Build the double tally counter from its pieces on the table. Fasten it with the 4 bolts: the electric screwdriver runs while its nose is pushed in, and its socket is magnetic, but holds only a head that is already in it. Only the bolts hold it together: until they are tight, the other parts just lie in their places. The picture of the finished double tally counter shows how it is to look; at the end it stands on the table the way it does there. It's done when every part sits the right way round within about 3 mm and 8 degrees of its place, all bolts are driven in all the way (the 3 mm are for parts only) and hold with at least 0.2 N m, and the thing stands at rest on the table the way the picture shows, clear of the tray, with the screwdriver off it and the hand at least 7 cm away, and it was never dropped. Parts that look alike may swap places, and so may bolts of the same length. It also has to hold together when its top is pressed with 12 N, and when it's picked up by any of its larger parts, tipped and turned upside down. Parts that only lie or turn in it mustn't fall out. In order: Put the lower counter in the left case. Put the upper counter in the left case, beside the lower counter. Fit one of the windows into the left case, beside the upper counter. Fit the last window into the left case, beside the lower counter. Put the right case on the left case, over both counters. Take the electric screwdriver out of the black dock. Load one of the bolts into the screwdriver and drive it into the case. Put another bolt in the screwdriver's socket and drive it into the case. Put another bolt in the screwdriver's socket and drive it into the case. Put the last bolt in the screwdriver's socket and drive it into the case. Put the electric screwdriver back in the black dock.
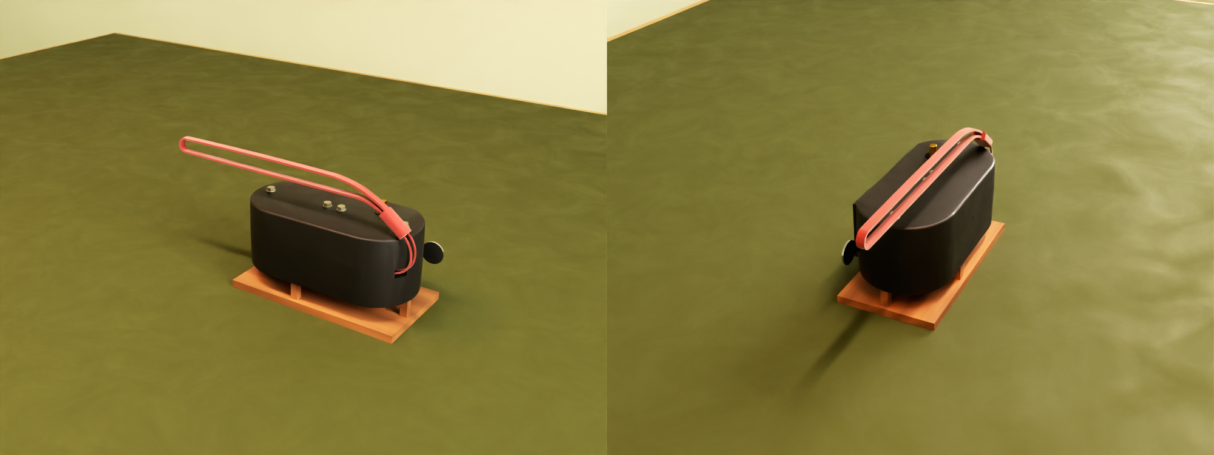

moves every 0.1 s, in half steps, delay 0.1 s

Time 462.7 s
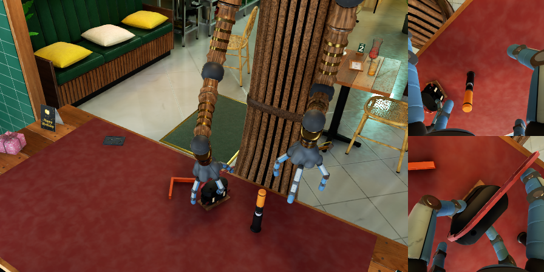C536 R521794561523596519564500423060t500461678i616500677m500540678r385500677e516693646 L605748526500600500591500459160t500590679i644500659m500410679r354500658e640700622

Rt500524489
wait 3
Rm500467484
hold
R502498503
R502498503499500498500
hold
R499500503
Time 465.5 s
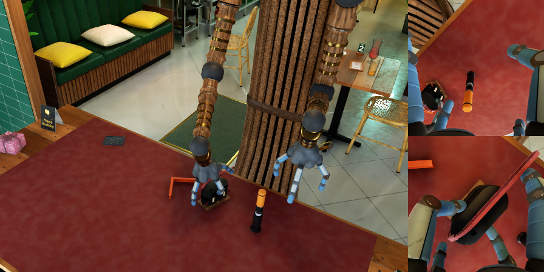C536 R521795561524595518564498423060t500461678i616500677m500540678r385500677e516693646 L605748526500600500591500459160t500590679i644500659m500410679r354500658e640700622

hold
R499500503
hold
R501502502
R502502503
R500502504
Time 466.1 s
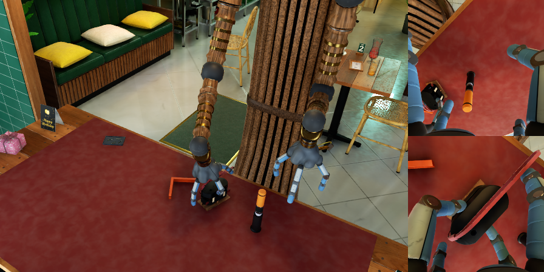C536 R521796561524595518564498423060t500461678i616500677m500540678r385500677e516693646 L605748526500600500591500459160t500590679i644500659m500410679r354500658e640700622

R499502503
hold
R501502502
hold
R500502504
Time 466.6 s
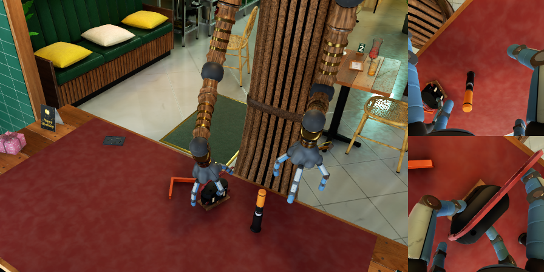C536 R521797561524595518564498423060t500461678i616500677m500540678r385500677e516692645 L605748526500600500591500459160t500590679i644500659m500410679r354500658e640700622

R500502504
hold
R501502502
hold
hold
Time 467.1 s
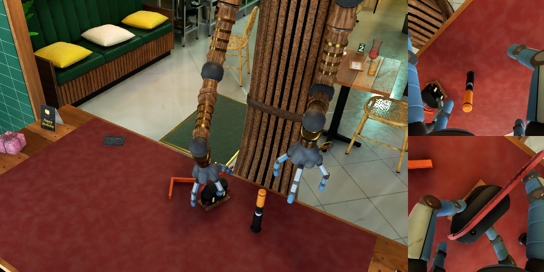C536 R521797561524595518564498423060t500461678i616500677m500540678r385500677e516692645 L605748526500600500591500459160t500590679i644500659m500410679r354500658e640700622

R501500502
hold
R501500502
hold
R499500503
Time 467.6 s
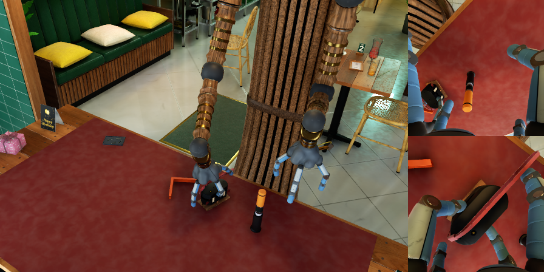C536 R521798561524595518564498423060t500461678i616500677m500540678r385500677e516692645 L605748526500600500591500459160t500590679i644500659m500410679r354500658e640700622

R499500503
hold
hold
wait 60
R501498502
hold
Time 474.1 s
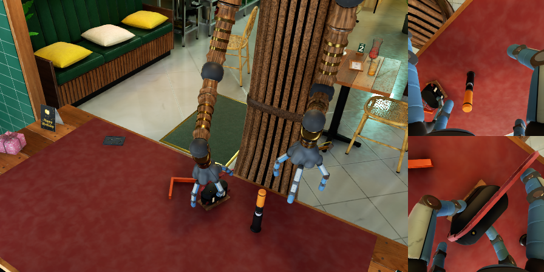C536 R521798561524595518564498423060t500461678i616500677m500541678r385500677e516692645 L605748526500600500591500459160t500590679i644500659m500410679r354500658e640700622

R501500502
hold
R501500502
R501502502
hold
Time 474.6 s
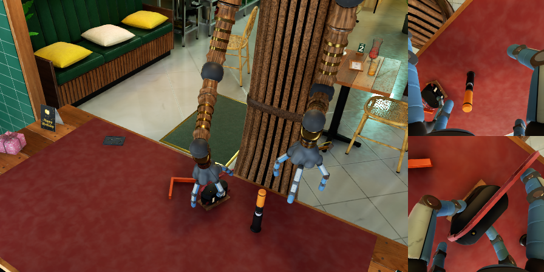C536 R521798561524595518564498423060t500461678i616500677m500540678r385500677e516692645 L605748526500600500591500459160t500590679i644500659m500410679r354500658e640700622

hold
R501500502
hold
R501500502m500468485
hold
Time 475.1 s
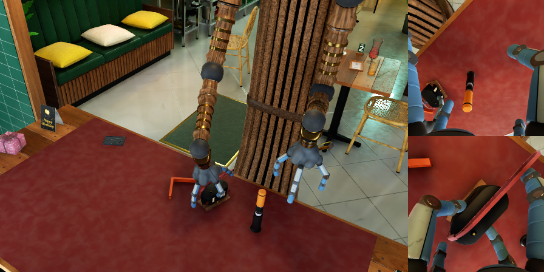C536 R521799561524595518564498423060t500461678i616500677m500540678r385500677e516692644 L605748526500600500591500459160t500590679i644500659m500410679r354500658e640700622

R499500503
hold
R499502503
hold
R500502504
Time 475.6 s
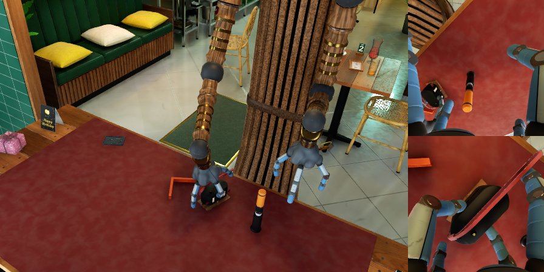C536 R521799561524595518564498423060t500461678i616500677m500541678r385500677e515692644 L605748526500600500591500459160t500590679i644500659m500410679r354500658e640700622

hold
R500504504
hold
R501498502500500500500
R502498503
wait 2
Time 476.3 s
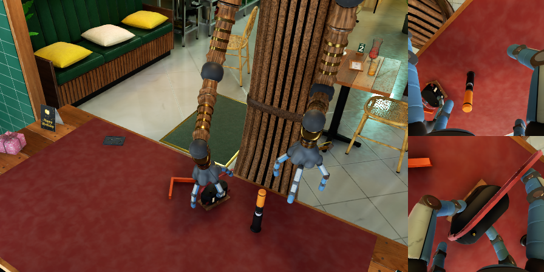C536 R521799561525595518564498423060t500461678i616500677m500541678r385500677e515692644 L605748526500600500591500459160t500590679i644500659m500410679r354500658e640700622

hold
hold
hold
R499500503
Rm501467485
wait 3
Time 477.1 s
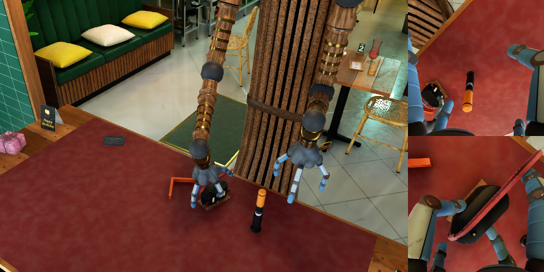C536 R521799561525595518564498423060t500461678i616500677m500541678r385500677e515692644 L605748526500600500591500459160t500590679i644500659m500410679r354500658e640700622

hold
hold
hold
hold
hold
hold
hold
hold
hold
hold
hold
hold
hold
hold
Rm499467485
hold
hold
Rm500467484
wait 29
R502498503
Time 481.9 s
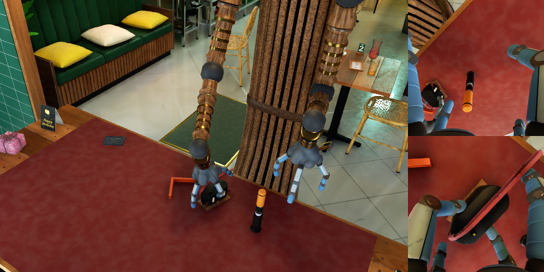C536 R521799561524595518564498423060t500461678i616500677m500541678r385500677e515692644 L605748526500600500591500459160t500590679i644500659m500410679r354500658e640700622

R502496503
R501494502
R498494501
R500494500
hold
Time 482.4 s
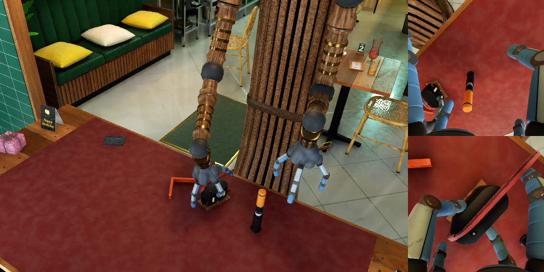C536 R521799561524595518564498423060t500461678i616500677m499541678r385500677e516692645 L605748526500600500591500459160t500590679i644500659m500410679r354500658e640700622

hold
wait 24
Rm501467484
hold
hold
hold
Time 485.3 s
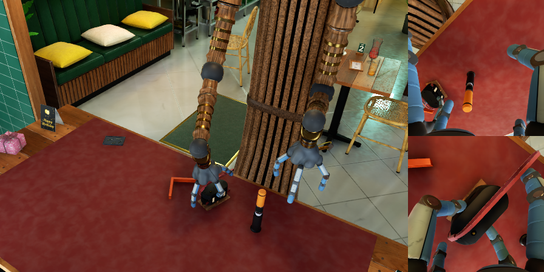C536 R521798561524595518564498423060t500461678i616500677m500541678r385500677e516692645 L605748526500600500591500459160t500590679i644500659m500410679r354500658e640700622

Rm500467484
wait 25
R501500502499500503500
hold
R503500501
hold
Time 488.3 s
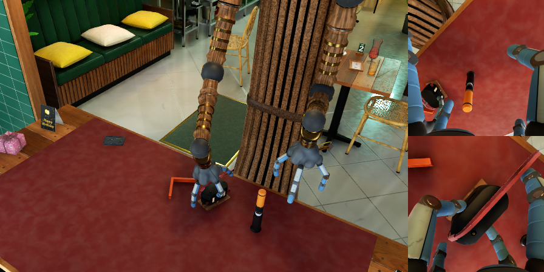C536 R521799561523596517564498423060t500461678i616500677m500541678r385500677e516692645 L605748526500600500591500459160t500590679i644500659m500410679r354500658e640700622

R501500502
hold
R499502503
hold
R501502502m499467484
R501504502
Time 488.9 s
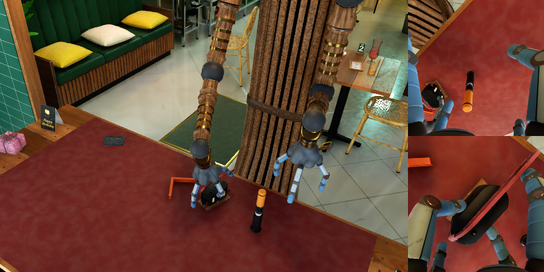C536 R521799560523596517564498423060t500461678i616500677m501541678r385500677e516692645 L605748527500600500591500459160t500590679i644500659m500410679r354500658e640700622

hold
R502504503m498468485
R502506503
R501498502500500500500
hold
hold
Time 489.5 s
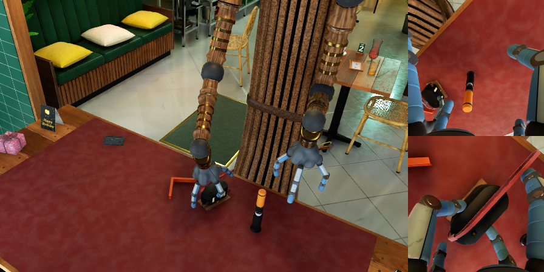C536 R521799560524596517564498423060t500461678i616500677m500540678r385500677e516692645 L605748527500600500591500459160t500590679i644500659m500410679r354500658e640700622

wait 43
Rm498468485
hold
hold
hold
hold
hold
hold
hold
hold
hold
hold
hold
Rt500525488
hold
hold
hold
hold
hold
hold
hold
hold
hold
hold
hold
hold
R502500503
R502498503
R500496504m499468485
R500496504
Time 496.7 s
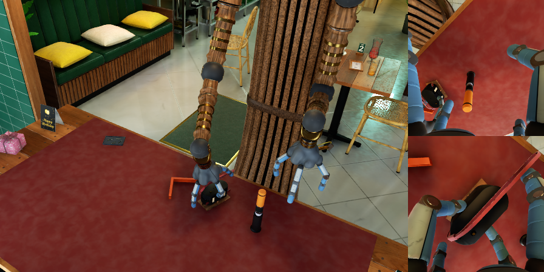C536 R521799560524596517564498423060t500461678i616500677m499541678r385500677e516692645 L605748526500600500591500459160t500590679i644500659m500410679r354500658e640700622

hold
R501496502m501467485
hold
hold
hold
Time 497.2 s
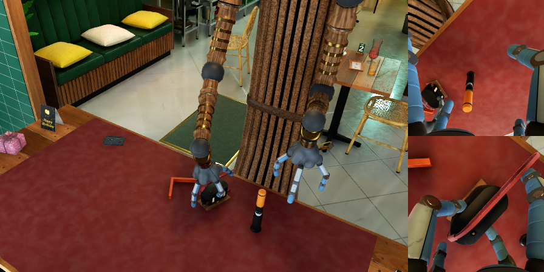C536 R521798561523596517564498423060t500461678i616500677m499541678r385500677e516692645 L605748526500600500591500459160t500590679i644500659m500410679r354500658e640700622

Rm501467484
hold
hold
hold
hold
hold
hold
Rt500524489
Rm501467484
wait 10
Rm502467484
hold
Rm501467484
hold
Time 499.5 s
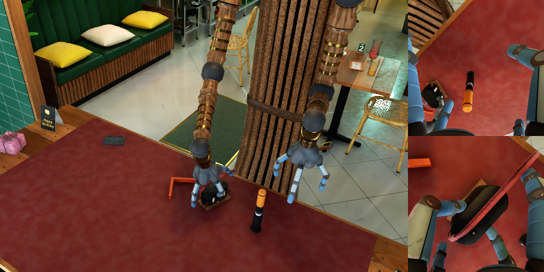C536 R521798561524596517564498423060t500461678i616500677m500541678r385500677e516692645 L605748526500600500591500459160t500590679i644500659m500410679r354500658e640700622

hold
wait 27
R500498504m500467484
R499498505
R498498504
hold
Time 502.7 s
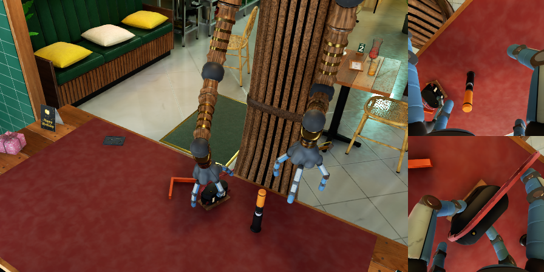C536 R521798561524596517564498423060t500462678i616500677m500541678r385500677e516693646 L605748526500600500591500459160t500590679i644500659m500410679r354500658e640700622

hold
R499500503
hold
hold
R501500502
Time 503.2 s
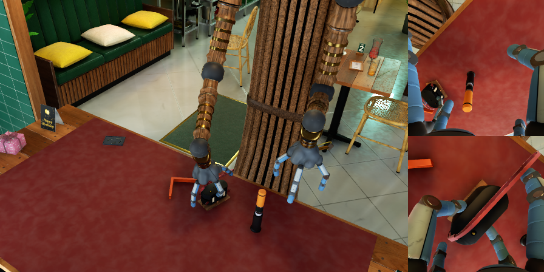C536 R521799561524596517564498423060t500462678i616500677m500541678r385500677e516693646 L605748526500600500591500459160t500590679i644500659m500410679r354500658e640700622

hold
hold
R501500502
hold
hold
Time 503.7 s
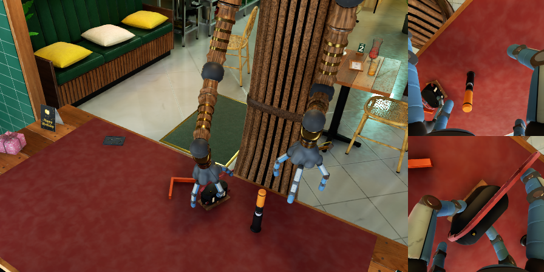C536 R521799561524596517564498423060t500462678i616500677m500541678r385500677e516692645 L605748526500600500591500459160t500590679i644500659m500410679r354500658e640700622

R499500503
hold
R499500503
R499500503
R499502503
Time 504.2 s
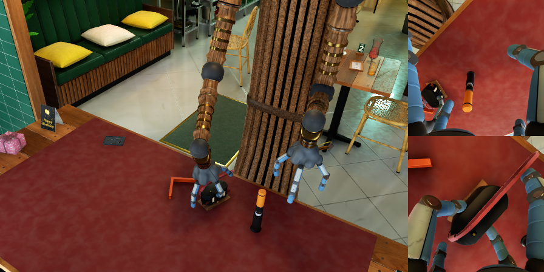C536 R521799561524596517564498423060t500462678i616500677m499541678r385500677e516692645 L605748526500600500591500459160t500590679i644500659m500410679r354500658e640700622

R502502503
R502502503
R501504502
hold
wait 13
Rm499467484
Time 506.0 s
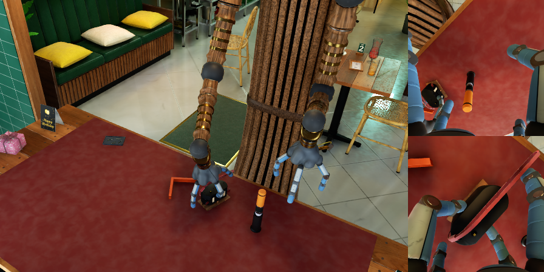C536 R521800561524596517564498423060t500462678i616500677m500541678r385500677e516692645 L605748526500600500591500459160t500590679i644500659m500410679r354500658e640700622

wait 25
Rm499467484
hold
hold
hold
hold
hold
hold
hold
hold
hold
hold
hold
hold
Rt500523489
hold
hold
hold
hold
R502500503
R502496503
R501494502
R499492503
R499494503
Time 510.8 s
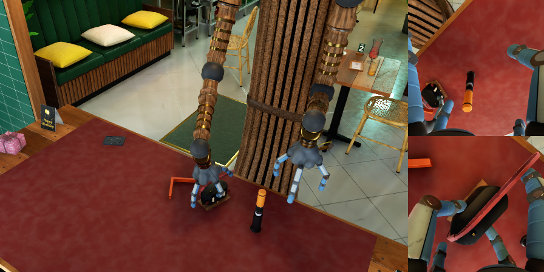C536 R521799561524596517564498423060t500462678i616500677m499541678r385500677e516692645 L605748526500600500591500459160t500590679i644500659m500410679r354500658e640700622

R501496502
R503496501
R503496501
hold
hold
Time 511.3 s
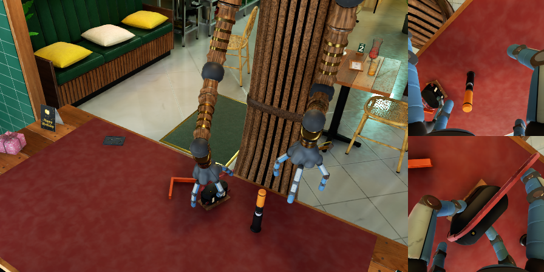C536 R521798561524596517564498423060t500462678i616500677m499541678r385500677e516693646 L605748526500600500591500459160t500590679i644500659m500410679r354500658e640700622

Rm501467484
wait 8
Rm501467484
hold
hold
hold
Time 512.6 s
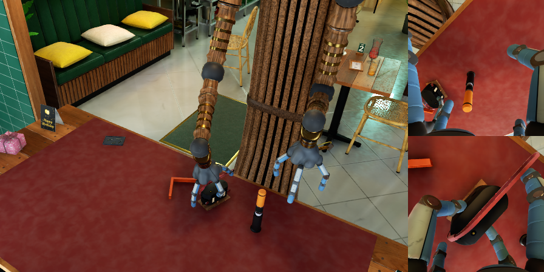C536 R521798561524596517564498423060t500462678i616500677m499541678r385500677e516693646 L605748526500600500591500459160t500590679i644500659m500410679r354500658e640700622

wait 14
Rm502467483
hold
hold
Rm500467484
hold
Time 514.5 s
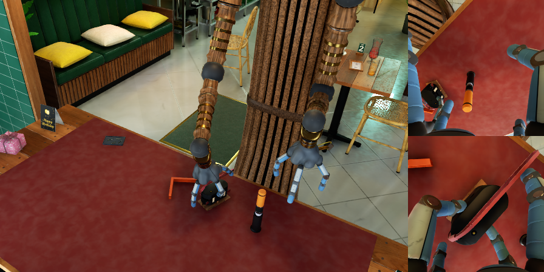C536 R521798561524596517564498423060t500461678i616500677m501541678r385500677e516693646 L605748526500600500591500459160t500590679i644500659m500410679r354500658e640700622

hold
hold
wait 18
R499498503
Rm499467483
hold
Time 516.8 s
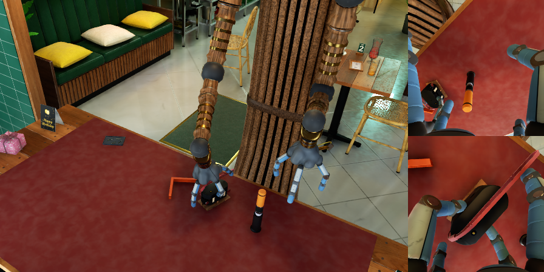C536 R521798561524596517564498423060t500461678i616500677m500541678r385500677e516693646 L605748526500600500591500459160t500590679i644500659m500410679r354500658e640700622

hold
Rm501467484
hold
hold
R501500502
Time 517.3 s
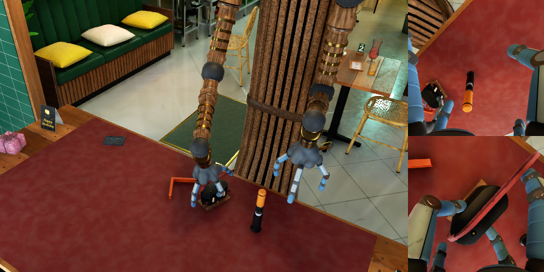C536 R521798561524596517564498423060t500461678i616500677m499541678r385500677e516693646 L605748526500600500591500459160t500590679i644500659m500410679r354500658e640700622

R501502502
hold
R498500501
hold
R499498503
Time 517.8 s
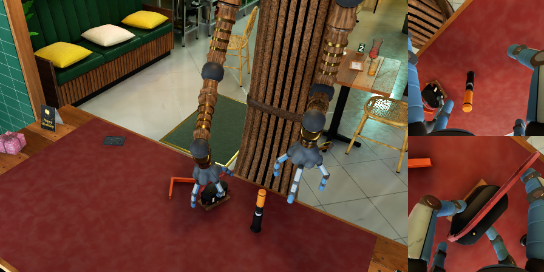C536 R521799561524596517564498423060t500461678i616500677m500541678r385500677e516692645 L605748526500600500591500459160t500590679i644500659m500410679r354500658e640700622

hold
R500500504
R499502503
R501502502
R501500502
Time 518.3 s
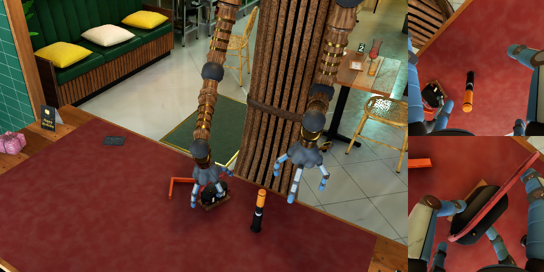C536 R521799561524596517564498423060t500461678i616500677m500541678r385500677e516692645 L605748526500600500591500459160t500590679i644500659m500410679r354500658e640700622

R501500502
R501502502
R498502501
R498502501
hold
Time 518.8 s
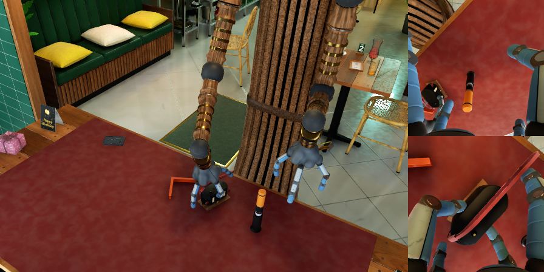C536 R521800561524596517564498423060t500462678i616500677m500541678r385500677e516692645 L605748527500600500591500459160t500590679i644500659m500410679r354500658e640700622

hold
hold
hold
hold
hold
hold
hold
Rm499467484
hold
hold
hold
hold
hold
hold
hold
hold
hold
hold
hold
hold
hold
hold
hold
hold
hold
hold
Rm498467484
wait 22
Rm499467484
hold
hold
hold
hold
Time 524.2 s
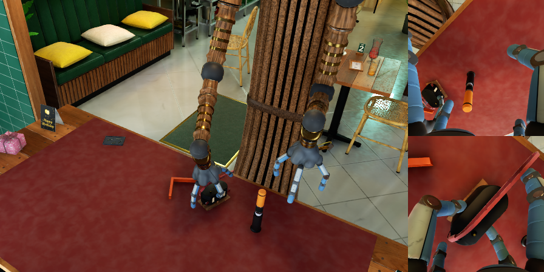C536 R521800561524596517564498423060t500462678i616500677m500541678r385500677e516692644 L605748526500600500591500459160t500590679i644500659m500410679r354500658e640700622

hold
R499500503
R499498503
R501494502
R501492502
R501494502
R501496502m501467483
R501496502
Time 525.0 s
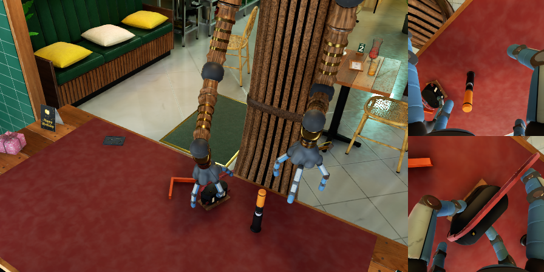C536 R521799561524596517564498423060t500461678i616500677m499541678r385500677e516692645 L605748526500600500591500459160t500590679i644500659m500410679r354500658e640700622

hold
hold
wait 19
Rm501467484
hold
hold
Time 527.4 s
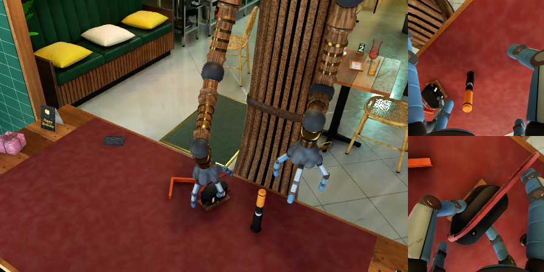C536 R521799561524596517564498423060t500461678i616500677m499541678r385500677e516692645 L605748526500600500591500459160t500590679i644500659m500410679r354500658e640700622

hold
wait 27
R500498504502500499500
hold
hold
hold
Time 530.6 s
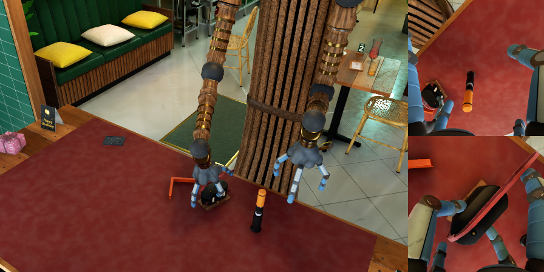C536 R521799561524595518564498423060t500461678i616500677m500541678r385500677e516692645 L605748526500600500591500459160t500590679i644500659m500410679r354500658e640700622

hold
R501498502499500498500
hold
R499500503
hold
hold
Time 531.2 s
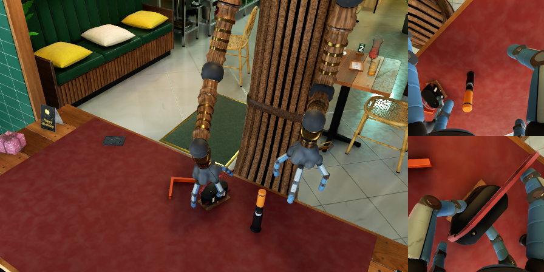C536 R521799561525595518564498423060t500461678i616500677m500541678r385500677e516692645 L605748526500600500591500459160t500590679i644500659m500410679r354500658e640700622

R501496502500498500500
hold
R501500502
hold
hold
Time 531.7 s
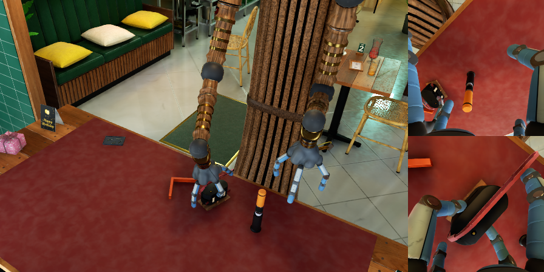C536 R521799561525595518565498424060t500461678i616500677m500541678r385500677e516692644 L605748526500600500591500459160t500590679i644500659m500410679r354500658e640700622

R499500503
R499502503
hold
R501500502
R501500502
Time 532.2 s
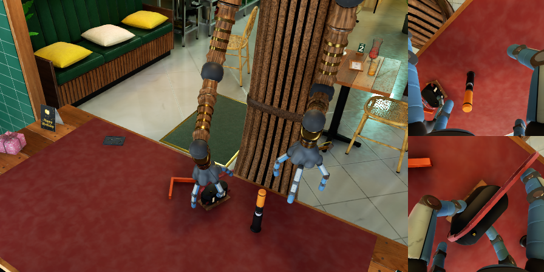C536 R521799561525595518565498424060t500461678i616500677m500541678r385500677e516692644 L605748526500600500591500459160t500590679i644500659m500410679r354500658e640700622

R499502503
hold
R499500503
hold
hold
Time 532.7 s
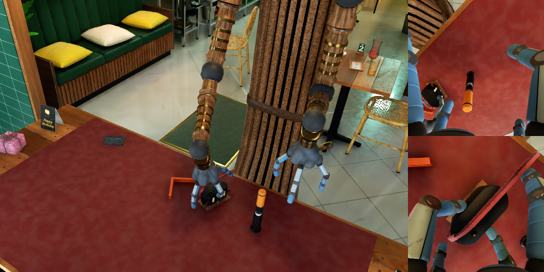C536 R521800561525595518565498424060t500462678i616500677m500541678r385500677e515692644 L605748526500600500591500459160t500590679i644500659m500410679r354500658e640700622

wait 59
R501500502
Rm500466483
hold
R501500502
hold
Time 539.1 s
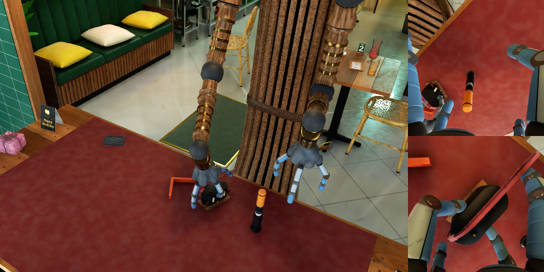C536 R521800561525595518565498424060t500461678i616500677m499541678r385500677e515692644 L605748526500600500591500459160t500590679i644500659m500410679r354500658e640700622

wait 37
Rm501466483
hold
hold
hold
hold
hold
hold
hold
hold
hold
hold
hold
hold
hold
hold
hold
hold
hold
hold
hold
hold
hold
R501498502500502500500
R502498503500506500500
R500498504500514500500
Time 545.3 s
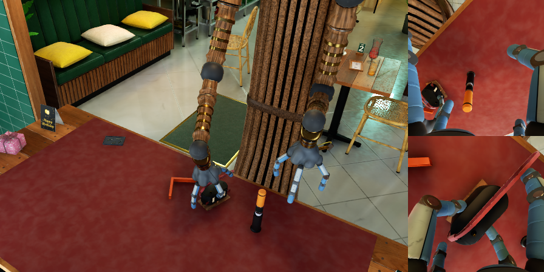C536 R521800561525595518564498423060t500461678i616500677m500540678r385500677e515692643 L605748526500600500591500459160t500590679i644500659m500410679r354500658e640700622

R500498504500524500500
R499498505500532500500
R498498508500540500500m498466483
R499498510500546500500m498467484
R500498507499548498500m497466483
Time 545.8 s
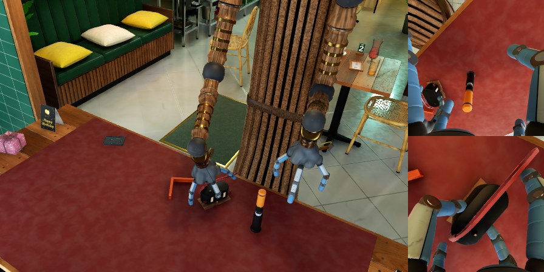C536 R521800561528595512543498410060t500461678i616500677m502541678r385500677e518694649 L605748526500600500591500459160t500590679i644500659m500410679r354500658e640700622

R500498507498548501500
R500500507500546500500
R500500507500546500500
R501498506500548500500
R504498507498548501500
